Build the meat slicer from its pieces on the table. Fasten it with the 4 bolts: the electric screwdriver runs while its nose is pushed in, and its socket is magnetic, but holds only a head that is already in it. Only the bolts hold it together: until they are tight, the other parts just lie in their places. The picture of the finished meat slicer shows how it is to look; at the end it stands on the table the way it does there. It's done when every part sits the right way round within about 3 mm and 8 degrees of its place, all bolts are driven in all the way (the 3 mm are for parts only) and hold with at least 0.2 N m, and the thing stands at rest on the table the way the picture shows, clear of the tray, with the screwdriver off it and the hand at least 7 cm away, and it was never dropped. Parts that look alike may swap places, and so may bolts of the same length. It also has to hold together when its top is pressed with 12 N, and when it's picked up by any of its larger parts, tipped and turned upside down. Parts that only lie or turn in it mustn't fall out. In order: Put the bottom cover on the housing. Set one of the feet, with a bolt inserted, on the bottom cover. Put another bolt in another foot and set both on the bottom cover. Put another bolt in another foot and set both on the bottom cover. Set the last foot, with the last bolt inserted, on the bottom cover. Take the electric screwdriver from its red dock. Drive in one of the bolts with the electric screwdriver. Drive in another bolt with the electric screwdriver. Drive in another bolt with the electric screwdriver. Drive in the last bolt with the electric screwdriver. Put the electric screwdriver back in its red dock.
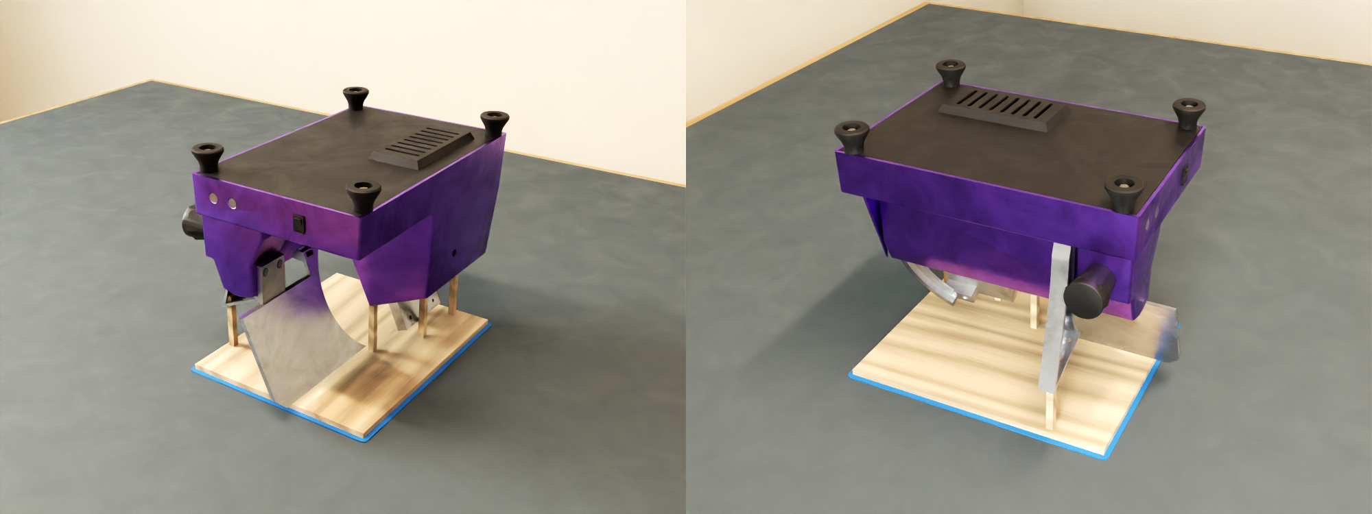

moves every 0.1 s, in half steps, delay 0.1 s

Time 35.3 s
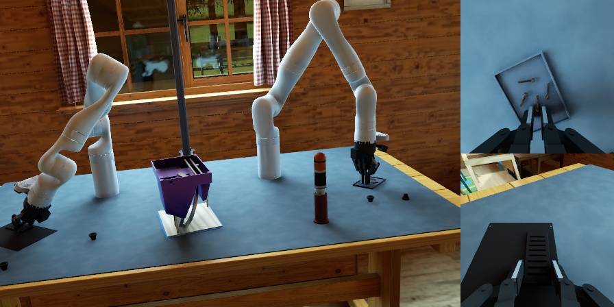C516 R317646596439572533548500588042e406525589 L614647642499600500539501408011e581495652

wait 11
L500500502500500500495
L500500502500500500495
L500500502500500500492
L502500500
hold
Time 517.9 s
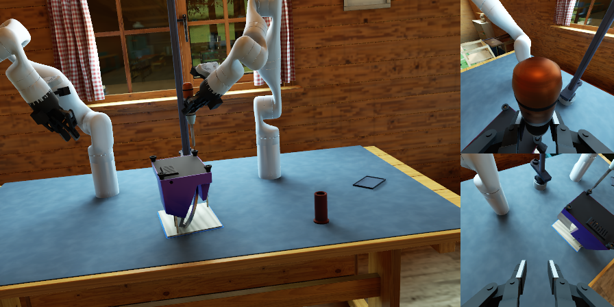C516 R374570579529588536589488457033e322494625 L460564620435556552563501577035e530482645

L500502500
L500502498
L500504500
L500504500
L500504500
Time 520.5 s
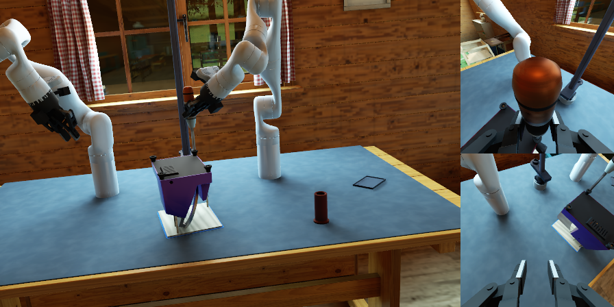C516 R374570579529588536589488457033e322494625 L460567621435556552563501578035e530483644

L500498504
L500498504
L500498504
hold
hold
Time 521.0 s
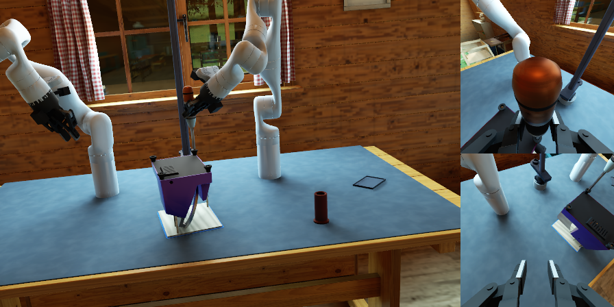C516 R374570579529588536589488457033e322494625 L460567622435556552563501577035e530482645

hold
L498498500
hold
hold
hold
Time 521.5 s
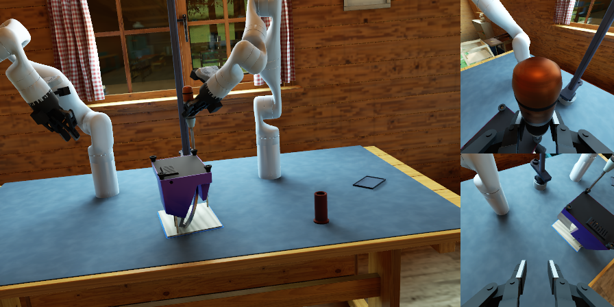C516 R374570579529588536589488457033e322494625 L460567622436556552563501577035e530482645

hold
hold
hold
hold
hold
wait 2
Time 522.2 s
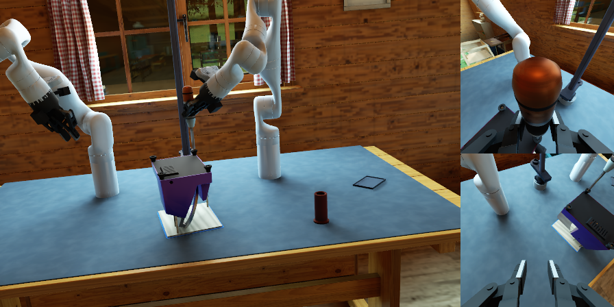C516 R374570579529588536589488457033e322494625 L460567622435556552563501577035e530482645

hold
hold
hold
hold
hold
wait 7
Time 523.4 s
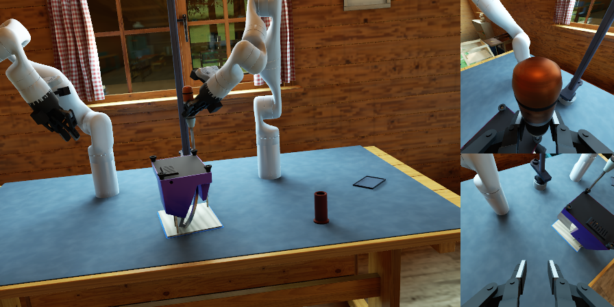C516 R374570579529588536589488457033e322494625 L460567622435556552563501577035e530482645

hold
hold
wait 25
L500500498
hold
hold
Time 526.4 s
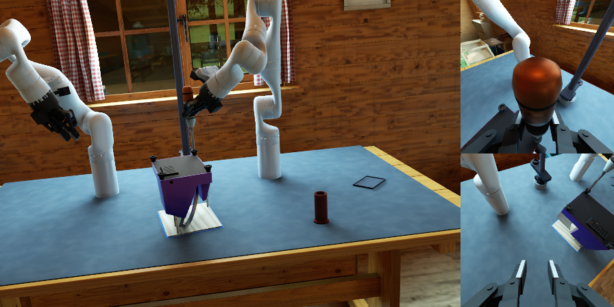C516 R374570579529588536589488457033e322494625 L460567622435556552563501577035e530482645

L502500500
hold
hold
hold
L500500500
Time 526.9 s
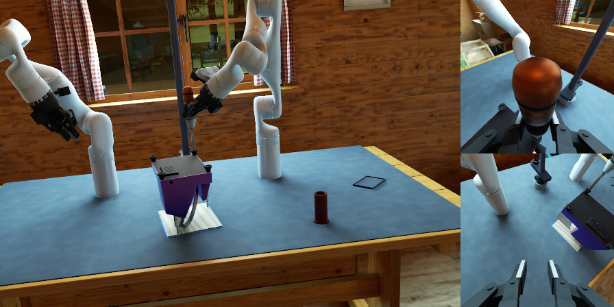C516 R374570579529588536589488457033e322494625 L460568622435556552563501577035e530482645

hold
L500502500
hold
hold
L500500500
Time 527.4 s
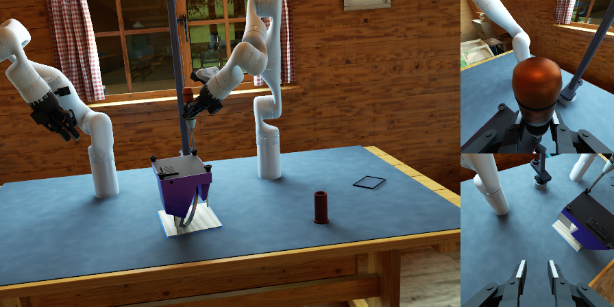C516 R374570579529588536589488457033e322494625 L460568622435556552563501577035e530483645

hold
hold
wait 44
L500504500
L500506500
L500508500
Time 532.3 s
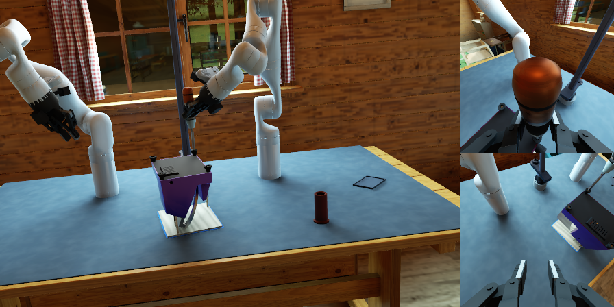C516 R374570579529588536589488457033e322494625 L460568622435556552563501577035e530483645

L500508500
L500508500
L500510500
hold
L500508500
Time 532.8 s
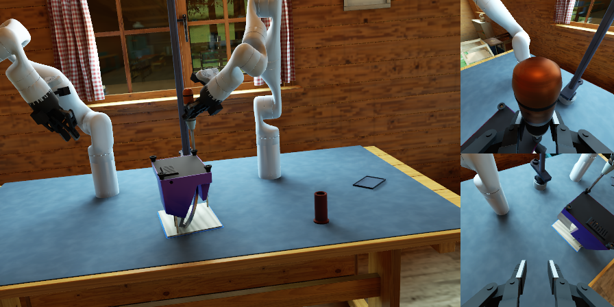C516 R374570579529588536589488457033e322494625 L460569622435556552563501577035e530483644

L500510500
hold
L500510500
L500512500
hold
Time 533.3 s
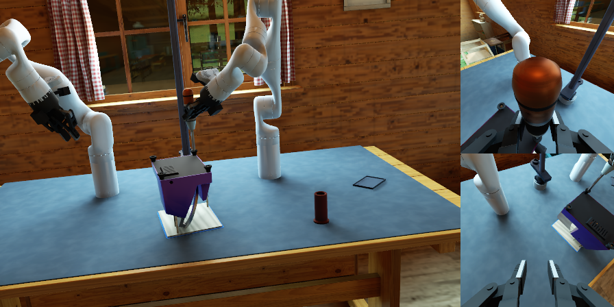C516 R374570579529588536589488457033e322494625 L460569622435556552563501577035e530483644

hold
hold
hold
L500512500
hold
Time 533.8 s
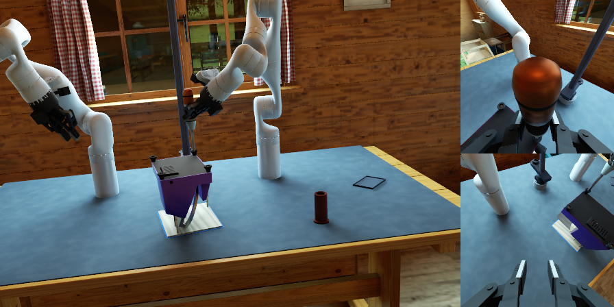C516 R374570579529588536589488457033e322494625 L460570622435556552563501577035e530483644

hold
hold
hold
hold
hold
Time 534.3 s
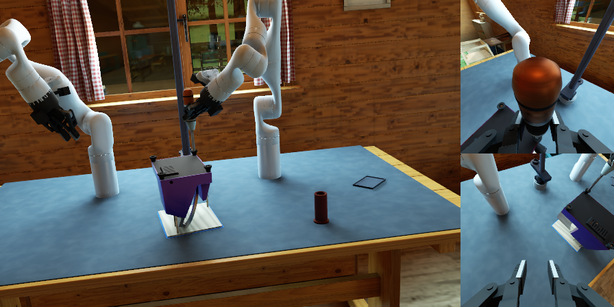C516 R374570579529588536589488457033e322494625 L460570622435556552563501577035e530483644

hold
hold
L500510500
hold
hold
